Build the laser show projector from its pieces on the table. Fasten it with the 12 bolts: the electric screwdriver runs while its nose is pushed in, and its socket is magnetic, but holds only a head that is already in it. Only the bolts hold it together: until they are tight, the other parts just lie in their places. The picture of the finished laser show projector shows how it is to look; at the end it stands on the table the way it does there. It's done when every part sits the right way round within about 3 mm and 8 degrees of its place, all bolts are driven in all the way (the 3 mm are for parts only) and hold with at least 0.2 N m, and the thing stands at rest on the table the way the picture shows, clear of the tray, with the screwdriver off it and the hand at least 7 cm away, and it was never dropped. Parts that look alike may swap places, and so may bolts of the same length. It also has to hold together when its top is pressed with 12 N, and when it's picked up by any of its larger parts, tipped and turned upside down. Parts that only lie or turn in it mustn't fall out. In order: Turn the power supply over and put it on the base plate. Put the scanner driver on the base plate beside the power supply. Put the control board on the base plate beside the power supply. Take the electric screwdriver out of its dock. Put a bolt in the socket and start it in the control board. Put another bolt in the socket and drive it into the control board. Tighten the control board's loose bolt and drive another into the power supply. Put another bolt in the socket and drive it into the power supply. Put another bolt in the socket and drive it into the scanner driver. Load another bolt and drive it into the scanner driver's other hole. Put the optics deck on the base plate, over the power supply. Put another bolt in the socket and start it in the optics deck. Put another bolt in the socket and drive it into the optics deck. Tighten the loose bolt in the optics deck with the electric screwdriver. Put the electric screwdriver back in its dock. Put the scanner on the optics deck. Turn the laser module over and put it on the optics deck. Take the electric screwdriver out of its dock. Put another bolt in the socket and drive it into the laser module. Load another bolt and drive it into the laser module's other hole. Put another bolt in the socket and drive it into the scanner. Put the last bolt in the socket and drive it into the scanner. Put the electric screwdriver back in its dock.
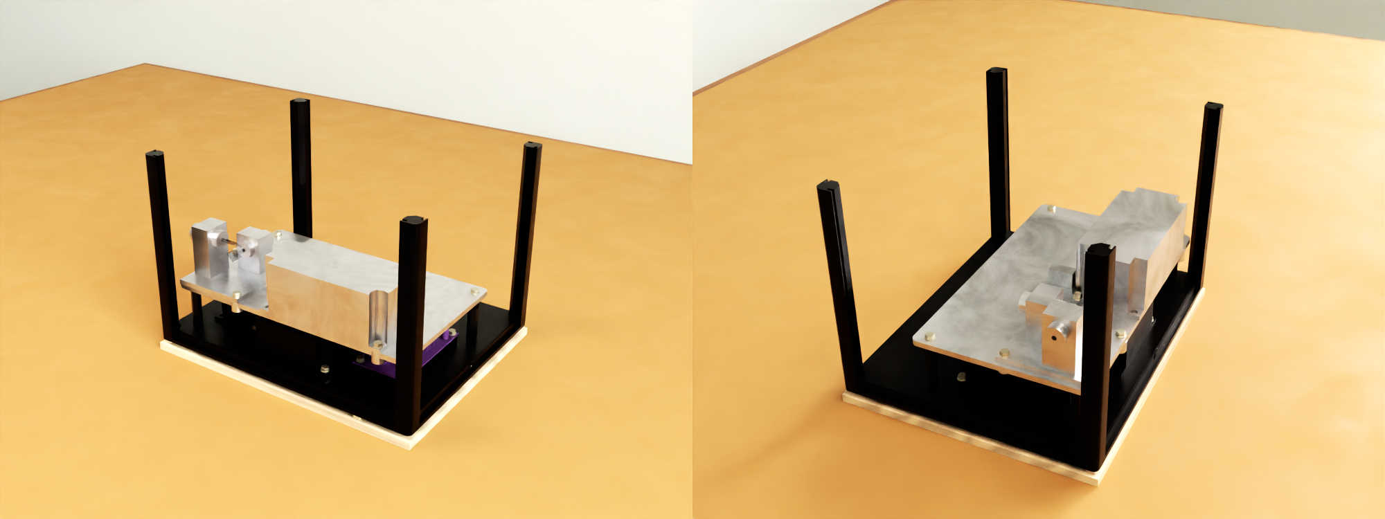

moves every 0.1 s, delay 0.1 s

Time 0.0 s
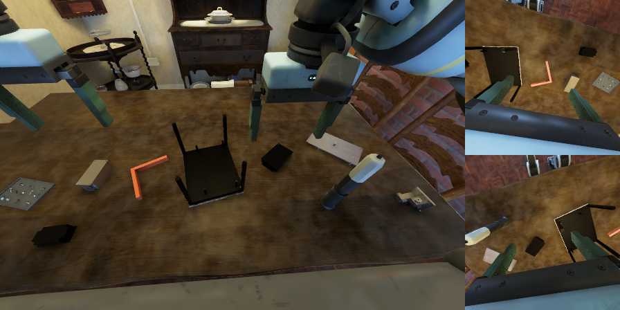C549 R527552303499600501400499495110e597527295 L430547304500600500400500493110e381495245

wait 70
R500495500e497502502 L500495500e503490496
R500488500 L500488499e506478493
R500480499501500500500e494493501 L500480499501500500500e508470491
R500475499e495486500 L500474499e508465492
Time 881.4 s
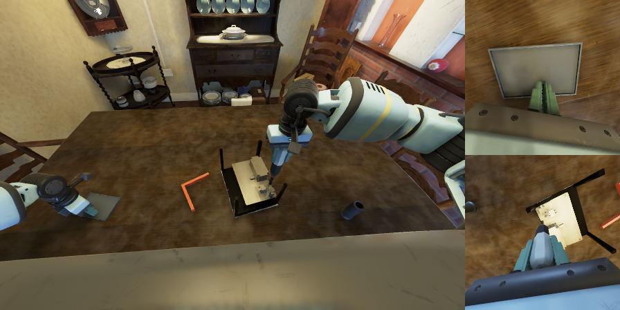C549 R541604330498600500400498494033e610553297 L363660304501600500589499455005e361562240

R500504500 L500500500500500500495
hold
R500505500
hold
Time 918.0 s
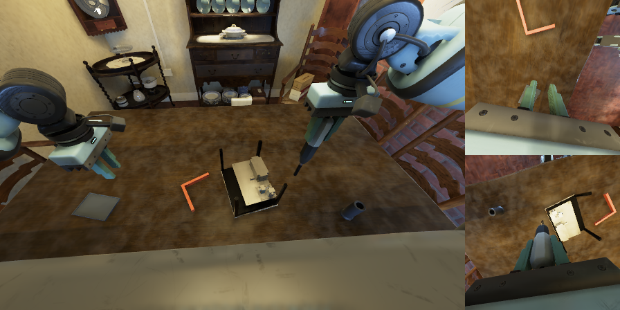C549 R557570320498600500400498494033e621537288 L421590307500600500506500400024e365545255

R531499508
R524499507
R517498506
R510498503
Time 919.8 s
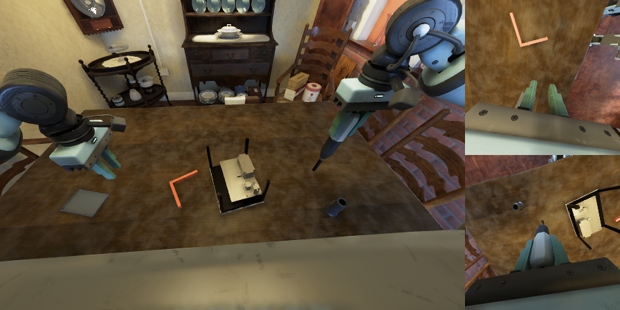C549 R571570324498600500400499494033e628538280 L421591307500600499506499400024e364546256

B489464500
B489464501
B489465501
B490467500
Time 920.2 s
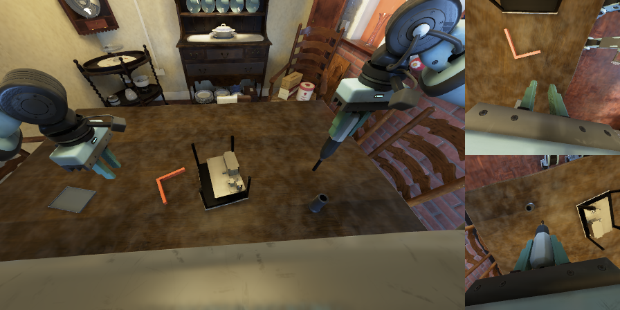C549 R571570324498600500400498494033e627538280 L421590307500600499506499400024e363546256

B491470500
B492474500
B493478500
B494483500
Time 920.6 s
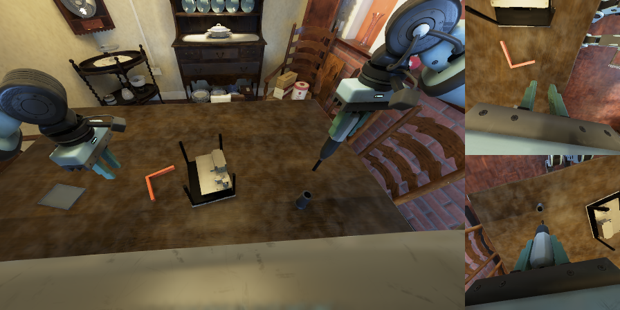C549 R571570324498600500400498494033e628538280 L421590307500600500506500400024e364546256

B496488501
B498493501
hold
hold
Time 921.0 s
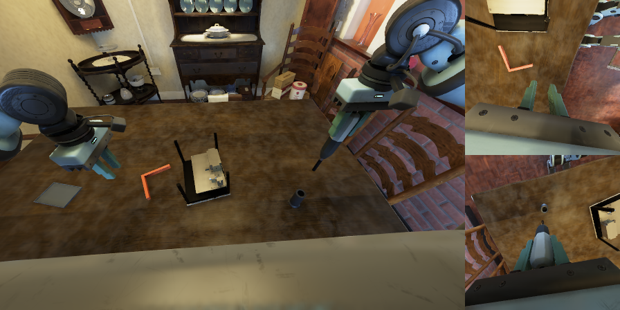C549 R571570324498600501400498494033e629538280 L421590307500600500506500400024e365546256

hold
hold
hold
hold
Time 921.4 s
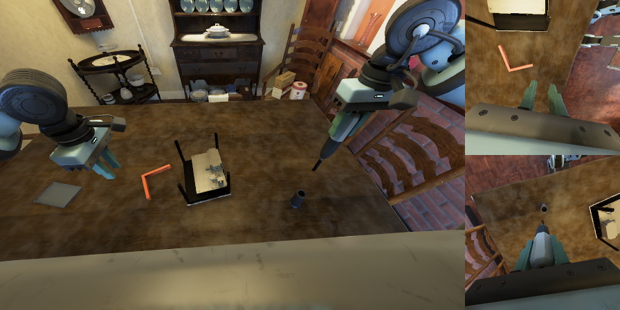C549 R571570324498600500400498494033e629538280 L421590307500600500506499400024e365546256

hold
hold
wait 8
R500499499
R499502497
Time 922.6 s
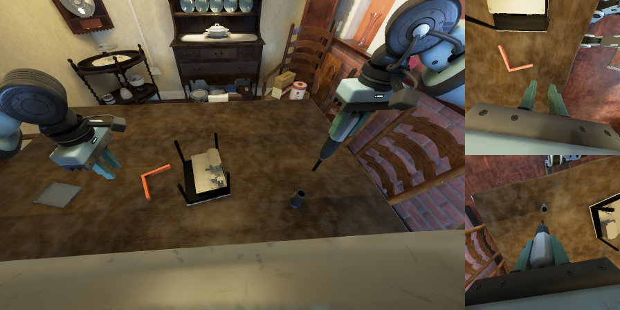C549 R571570324498600500400498494033e629538280 L421590307500600499506499400024e365546256

R499507495
R497514492
R494521489
R492528487
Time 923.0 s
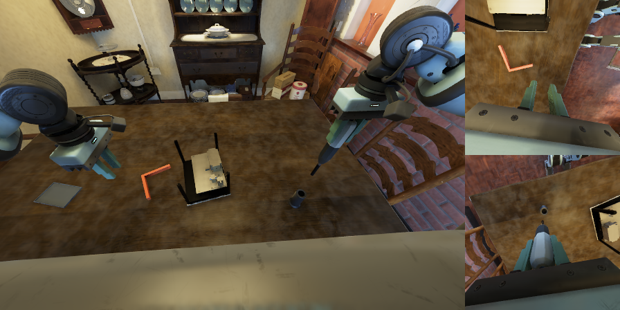C549 R570575322498600501400498494033e630540279 L421590307500600499506499400024e365546256

R493531487
R495528489
R497521492499500500500
R498514495
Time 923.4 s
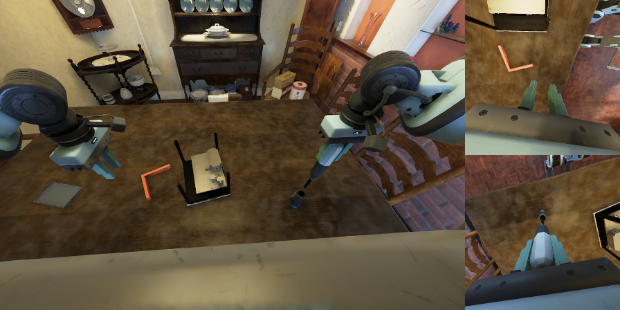C549 R567588317498600501400499494033e632545277 L421590307500600499506499400024e365546256

R499508498
hold
hold
hold
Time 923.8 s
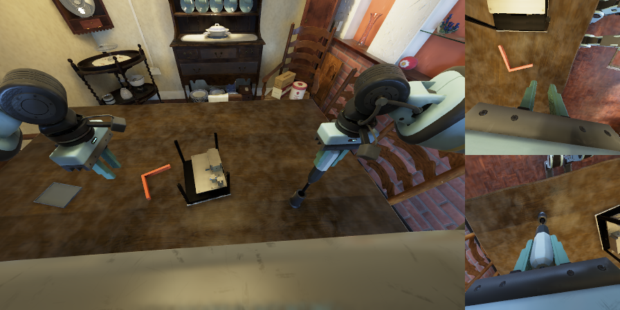C549 R567592316499600500400499494033e632547277 L421590307500600500506500400024e365546256

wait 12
R500501500
R500505500
R500510500
R500514501
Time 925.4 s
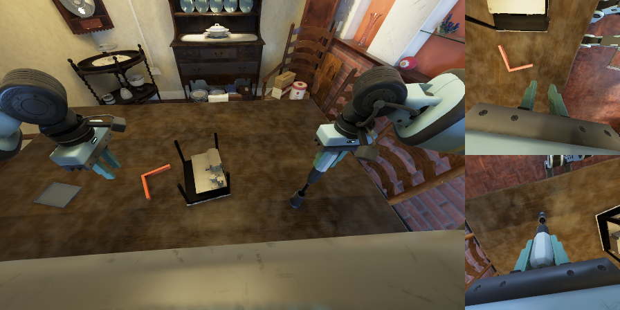C549 R567593316498600500400498494033e632547277 L421591307500600500506499400024e365546256

R500518501
R500522501e501505499
R500524500
R500524501
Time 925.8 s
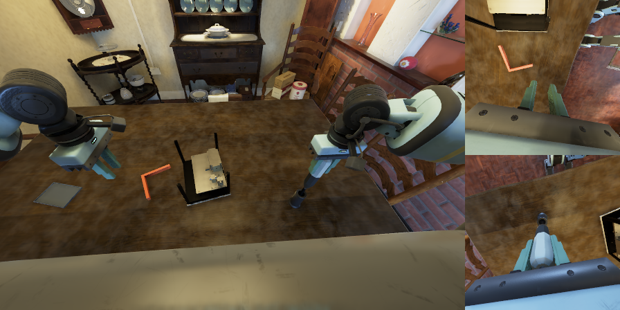C549 R567602316499600500400499494033e633550276 L421590307500600499506499400024e365545255

R500524500
R501522498
R501517498
R500510499
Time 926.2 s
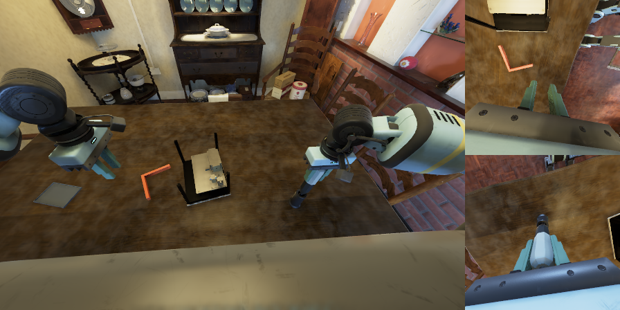C549 R567613316499600500400499494033e633553276 L421590307500600500506499400024e365546255

hold
R500500500
hold
hold
hold
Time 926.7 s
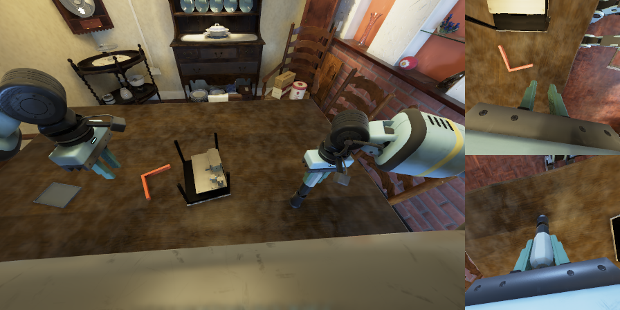C549 R567615316499600500400499494033e633555276 L421590307500600500506499400024e365545255

R500500500
R500501500
R500502499
R500501499
R500502499
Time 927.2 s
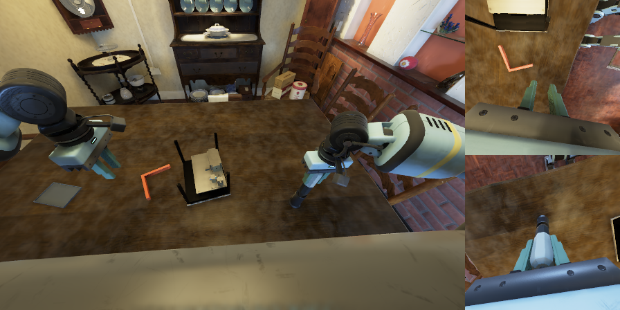C549 R567616316499600500400499494033e633555276 L421590307500600499506499400024e365546255

R499502500
R499503499
R500503499
R500499500
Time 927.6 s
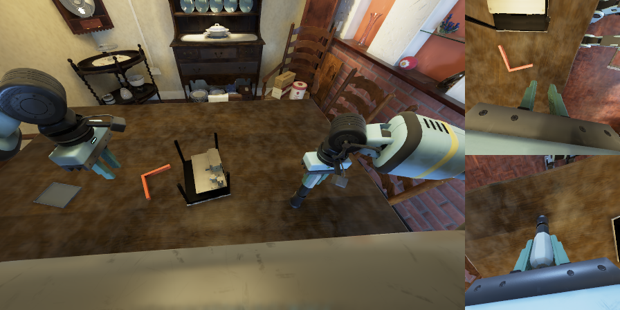C549 R567617316499600500400499494033e632555276 L421590307500600500506500400024e365546256

hold
hold
hold
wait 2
R500500500500500500527
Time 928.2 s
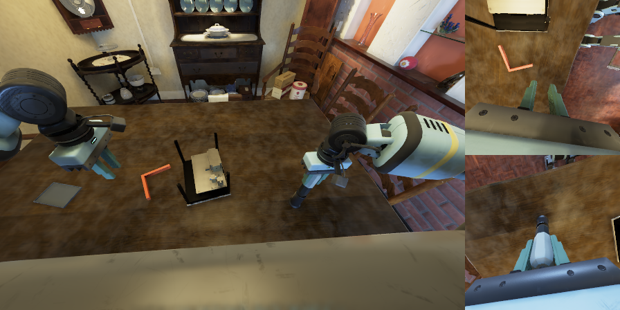C549 R567617316499600500400499494033e632555276 L421590307500600499506499400024e365546256

hold
hold
hold
hold
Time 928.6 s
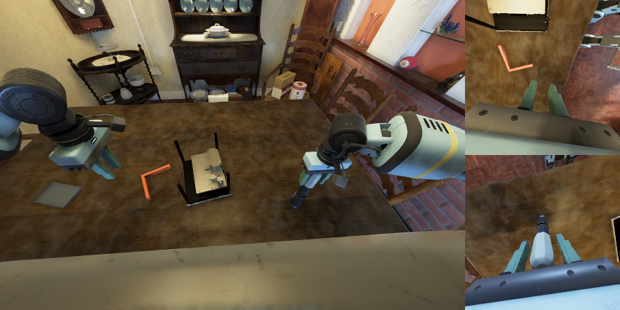C549 R567617316499600500400499494060e632555276 L421590307500600500506500400024e365546256

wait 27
R500498499
R500494499
R500488500
R500482500
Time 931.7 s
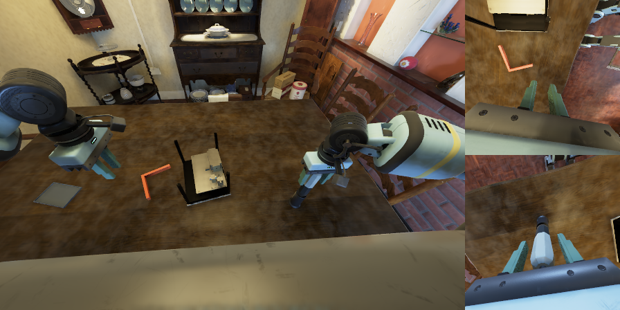C549 R567616316499600500400499494060e633555276 L421590307500600500506499400024e365546256

R500474499
R500468498
R500465499
R500463500
